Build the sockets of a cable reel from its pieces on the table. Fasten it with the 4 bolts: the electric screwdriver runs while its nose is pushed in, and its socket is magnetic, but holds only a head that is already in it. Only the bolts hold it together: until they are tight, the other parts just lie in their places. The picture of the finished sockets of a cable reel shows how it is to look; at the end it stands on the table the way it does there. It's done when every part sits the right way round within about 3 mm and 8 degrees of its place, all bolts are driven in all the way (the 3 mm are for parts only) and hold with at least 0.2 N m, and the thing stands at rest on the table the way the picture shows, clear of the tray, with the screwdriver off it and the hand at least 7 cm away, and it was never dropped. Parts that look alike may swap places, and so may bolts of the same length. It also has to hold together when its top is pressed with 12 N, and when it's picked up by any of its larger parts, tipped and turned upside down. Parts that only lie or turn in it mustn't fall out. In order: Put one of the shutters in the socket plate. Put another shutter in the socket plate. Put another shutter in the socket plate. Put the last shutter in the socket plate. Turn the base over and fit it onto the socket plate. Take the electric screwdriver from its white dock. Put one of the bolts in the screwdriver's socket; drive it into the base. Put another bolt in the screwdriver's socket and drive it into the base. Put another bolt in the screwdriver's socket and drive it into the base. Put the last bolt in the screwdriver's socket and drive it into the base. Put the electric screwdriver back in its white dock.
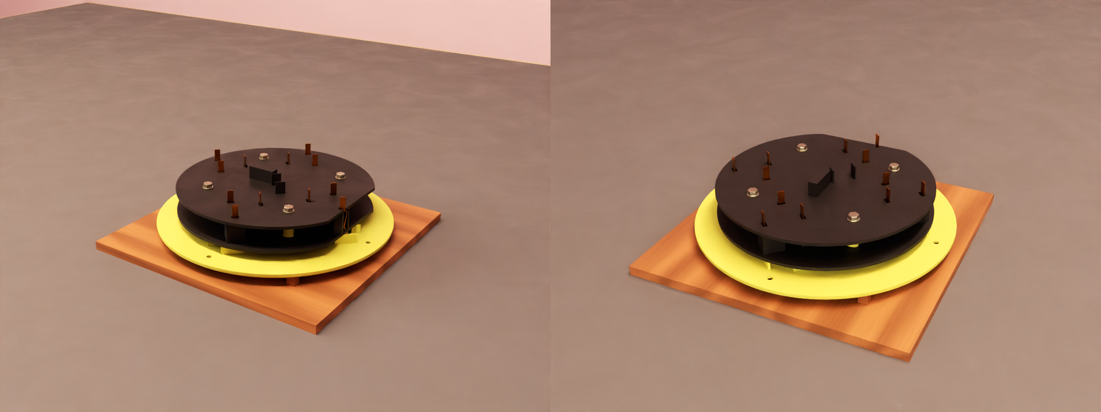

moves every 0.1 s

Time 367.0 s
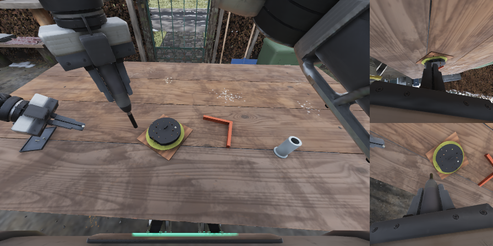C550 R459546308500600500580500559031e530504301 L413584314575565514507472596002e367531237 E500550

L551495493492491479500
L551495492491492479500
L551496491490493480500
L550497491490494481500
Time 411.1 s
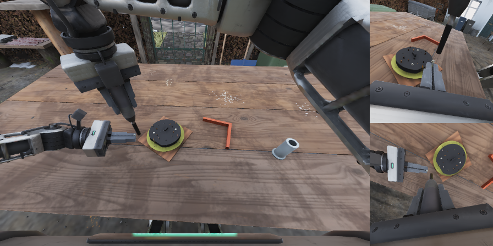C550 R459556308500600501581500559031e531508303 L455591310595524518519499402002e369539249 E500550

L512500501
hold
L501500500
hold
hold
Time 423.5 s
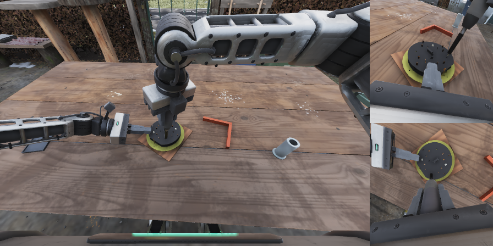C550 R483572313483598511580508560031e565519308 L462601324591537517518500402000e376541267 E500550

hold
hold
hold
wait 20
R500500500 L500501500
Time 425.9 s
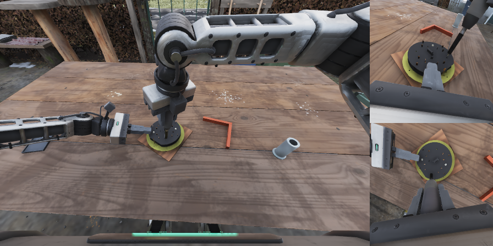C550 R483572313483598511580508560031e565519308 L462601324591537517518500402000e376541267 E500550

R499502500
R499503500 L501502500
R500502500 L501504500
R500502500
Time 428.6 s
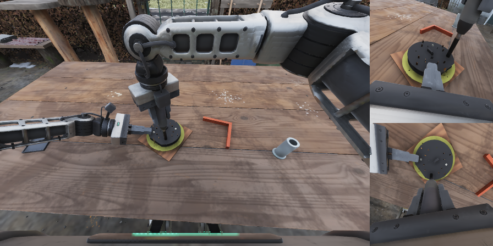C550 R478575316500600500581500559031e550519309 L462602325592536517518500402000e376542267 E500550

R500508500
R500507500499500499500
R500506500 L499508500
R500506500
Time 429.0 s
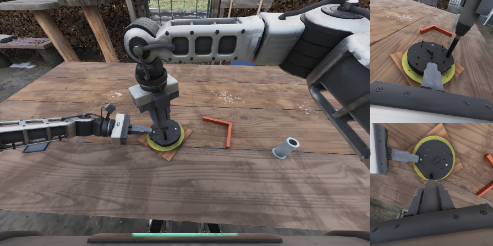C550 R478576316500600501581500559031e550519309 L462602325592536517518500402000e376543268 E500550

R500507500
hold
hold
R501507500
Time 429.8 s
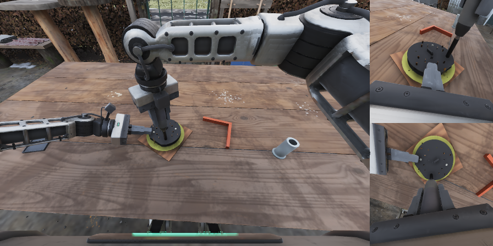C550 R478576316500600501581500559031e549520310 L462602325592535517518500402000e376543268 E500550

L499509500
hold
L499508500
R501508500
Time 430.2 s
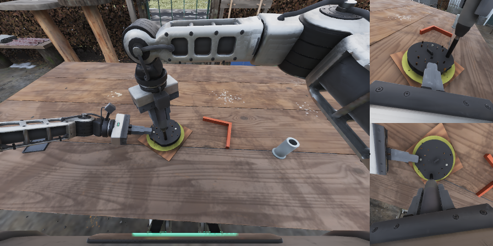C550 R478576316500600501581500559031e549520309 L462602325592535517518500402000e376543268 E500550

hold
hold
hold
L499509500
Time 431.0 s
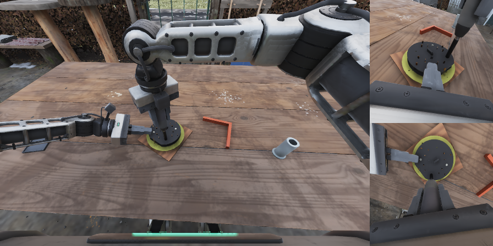C550 R478576316500600501581500559031e549520309 L462602325592535517518500402000e376543268 E500550

R501508500
L499509500
hold
R500508500 L499508500
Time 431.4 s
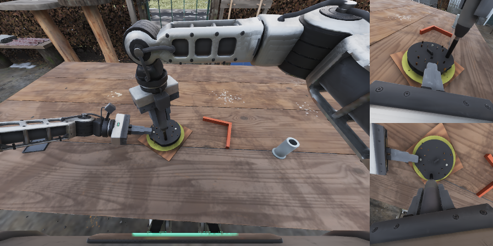C550 R478576316500600501581500559031e550520310 L462602325592535517518500402000e376543268 E500550

R500509500
hold
hold
hold
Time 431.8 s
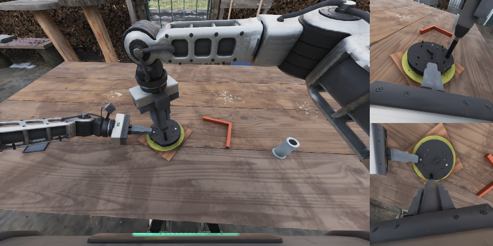C550 R478577316500600501581500559031e549520310 L462602325592535517518500402000e376543268 E500550

hold
hold
R501508500
hold
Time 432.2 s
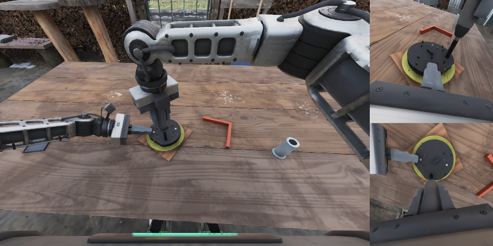C550 R478577316500600501581500559031e549520310 L462602325592535517518500402000e376543268 E500550

hold
hold
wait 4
Re500513502 Le502560463
hold
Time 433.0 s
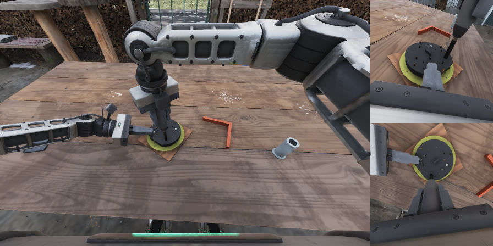C550 R478577316500600500581500559031e550522310 L465602324593534514515500401000e376546266 E500550

L495509503
hold
hold
hold
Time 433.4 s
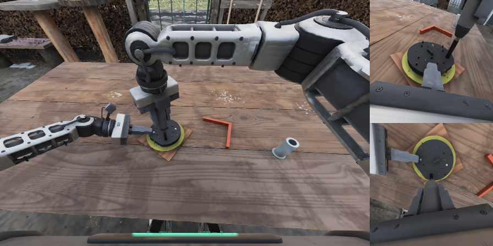C550 R478577316500600501581500559031e550522310 L463602325592536517518500402000e376558258 E500550

R500509500
hold
hold
hold
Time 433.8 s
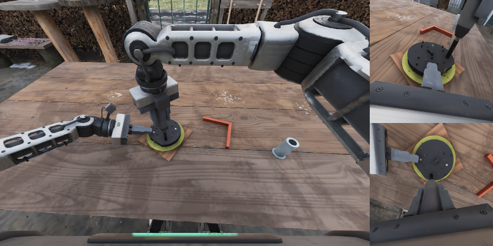C550 R478577316500600501581500559031e549522310 L463602325592535517518500402000e376558258 E500550

hold
hold
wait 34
R501508500
R500503500
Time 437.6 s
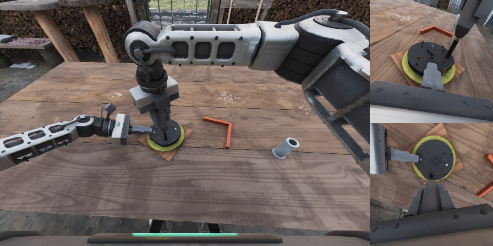C550 R478577316500600500581500559031e550522310 L463602325592535517518500402000e376558258 E500550

R500495500
R500487500
R500480500
R498476500
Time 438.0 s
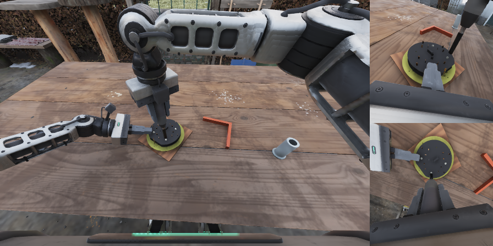C550 R478570316500600500581500559031e549520309 L463602325592535517518500402000e376558258 E500550

R495478500 L499508499
R490480497 L498502499
R484483494 L496493499497499503500
R479485491 L485484499491496505500
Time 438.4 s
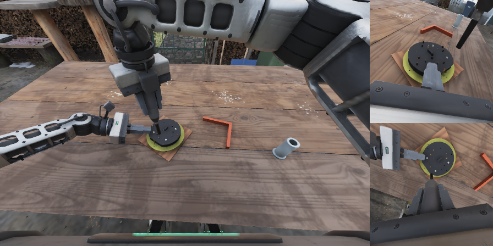C550 R472562313501600499581500559031e545515308 L461600324591538517519497402000e376556257 E500550

R476486489 L469479499482493507500
R475488490 L458483499476489509500
R475490490 L454489500474486510500
R480491492 L452493500474485510500
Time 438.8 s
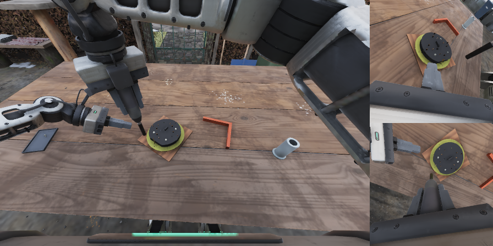C550 R462557309501600500581500559031e534512305 L442593324581556515539467414000e371544252 E500550

R485493495 L451494500474484510507
R492496497 L450495500475482511500
L450496500477480511500
L451497500478479511500
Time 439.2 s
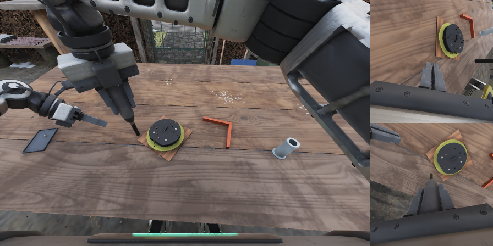C550 R459555308500600500581500559031e530511303 L420591323567573513566448446004e369537248 E500550

L451498500479479511500
L451501501480478512500
L451504502482476512500
L451505502483475512500
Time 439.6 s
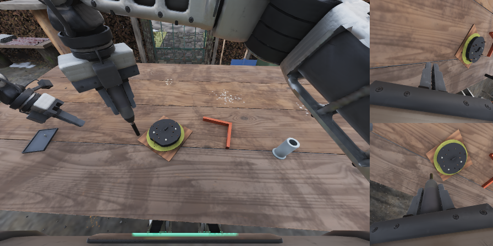C550 R459555308500600500581500559031e530511304 L401591324552585510585450483004e368535247 E500550

L451506502484475512506
L451507501486475513500
L451509500488474513500
L451510499489473513500
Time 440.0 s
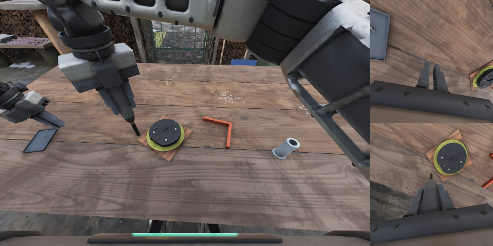C550 R459555308500600500581500559031e530511304 L375594323529596505589471534010e369536249 E500550

L450511499490472514500
L451513500492473514500
L453516500494474513500
L461519500496478512500
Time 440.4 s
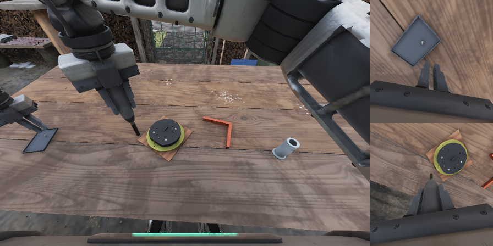C550 R459555308500600500581500559031e530511304 L354600323508600501571493570010e370537253 E500550

L470520500498484509500
L481519501499491506500
L492516501499496503500
L498510500e501499503
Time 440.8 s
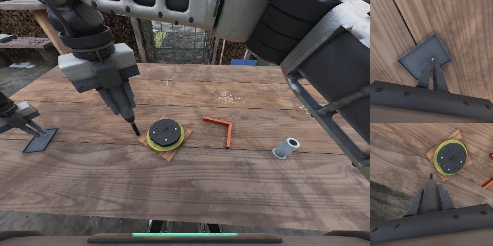C550 R459555308500600500581500559031e530511303 L347608323501600499562500579010e371540256 E500550

hold
hold
hold
hold
L500500500
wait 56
L500502500
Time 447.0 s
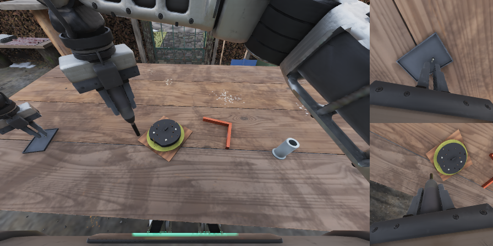C550 R459556308500600500581500559031e530511304 L347609323501600499562500578010e371540257 E500550

L501507500501501500500
L502510500501502501500
L501509500
L500506501500500500500
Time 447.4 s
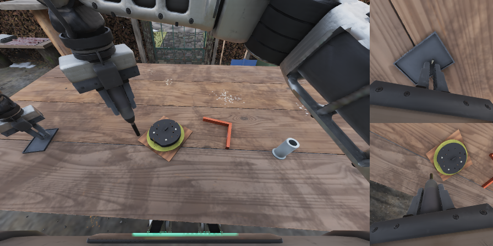C550 R459556308500600500581500559031e530511304 L348612323500600500563500577010e371540257 E500550

L500504501
L500503500
L500503499
L500503499
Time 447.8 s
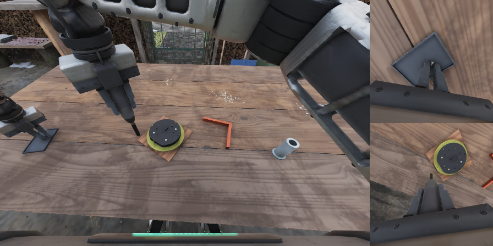C550 R459556308500600500581500559031e530511304 L348614323500600500563500577010e371541257 E500550

hold
L500503500500500500497
hold
L500503500500500500497
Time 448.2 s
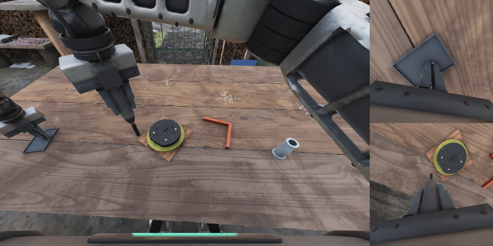C550 R459556308500600500581500559031e530511304 L347614323500600501563500578002e371541257 E500550

hold
L501499501
L502489501500501499500
L508478499501505497500
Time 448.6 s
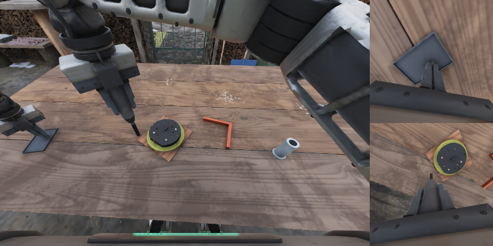C550 R459556308500600500581500559031e530511303 L348610323501600500564499577002e371540257 E500550

L522471495503514492500
L536471493504522487500
L543476492506526485500
L546480493508528485500
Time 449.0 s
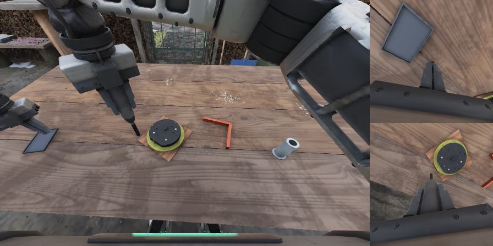C550 R459556308500600500581500559031e530511304 L362600321517598504582483555002e369536249 E500550

L546482493510528484500
L547484494512528484500
L548487493513527485500
L548489493515526485500
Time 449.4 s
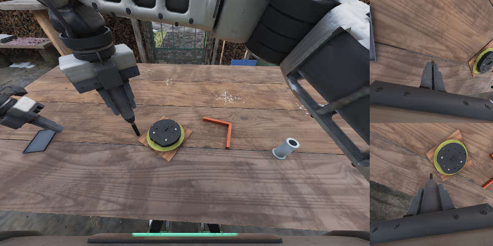C550 R459556308500600500581500559031e530511304 L385592318544589509589455506002e368533242 E500550

L547490493517525485500
L547491494518524485500
L547493493520523486500
L546494493522522486500
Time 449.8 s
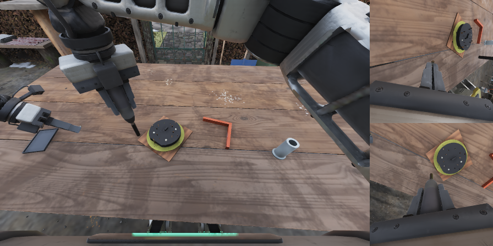C550 R459556308500600500581500559031e530511304 L406589315566574513572443461002e367531238 E500550

L545495491523521486500
L546497491524519487500
L545499491525517487500
L544501491526516487500
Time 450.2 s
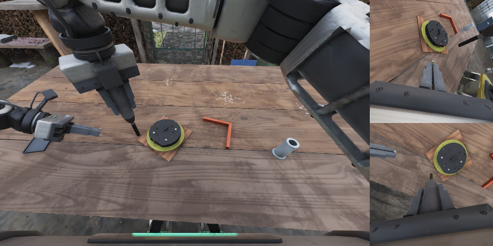C550 R459556308500600500581500559031e530511304 L426588311583554516545454423002e367531237 E500550

L543503492528515488500
L544504493528513488500
L545505493528511488500
L543505494525508490500
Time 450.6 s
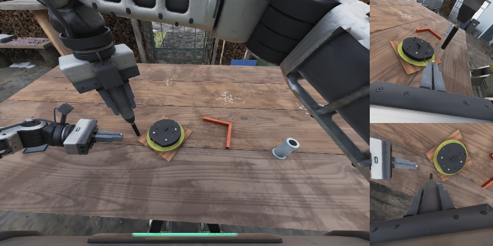C550 R459556308500600500581500559031e530511304 L446590308594531517523485404002e368536241 E500550

L537505497519505493500
L530504500513503495500e504513515
L521502502506502498500
L513500503502501500500
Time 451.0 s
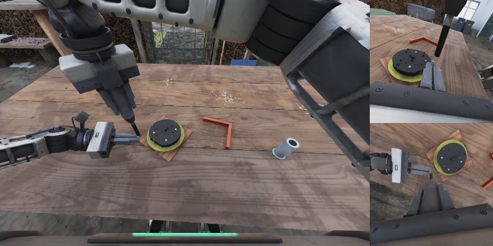C550 R459556308500600500581500559031e530511304 L458591309596522518518500402002e369543247 E500550

L506500501
hold
hold
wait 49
L501498497
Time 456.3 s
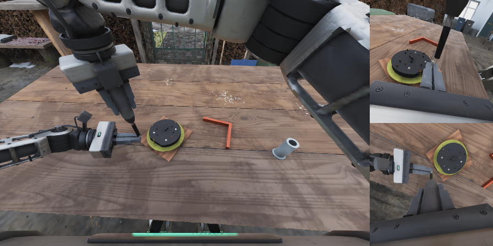C550 R459556308500600500581500559031e530511304 L459591309596522518518500402002e370543248 E500550

L501496495
L501495496
L500495499
hold
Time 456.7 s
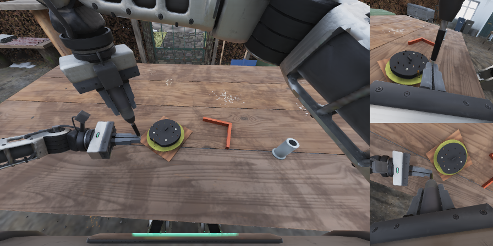C550 R459556308500600500581500559031e530511304 L459589307596523518518500402002e369542247 E500550

hold
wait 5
L501499500
L501497501
L501495501
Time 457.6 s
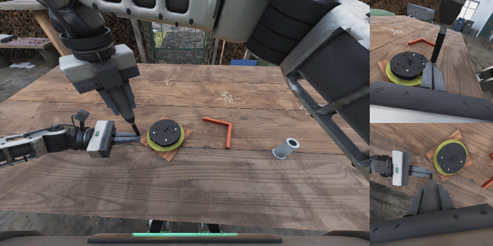C550 R459556308500600500581500559031e530511304 L459588308596523518518500402002e369542247 E500550

L501494501
R499500500 L501492501
L500491501
L500490500
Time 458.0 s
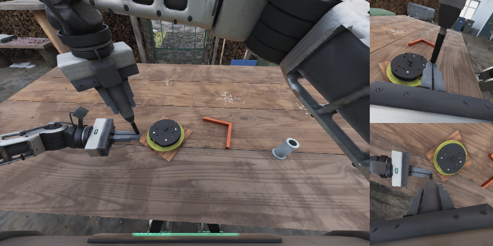C550 R459555308501600500581499559031e530510303 L459587308596523518518500402002e369541246 E500550

R500503499 L501492500
L502493500500500497500
L502495500501500494500
L502496500502500490500
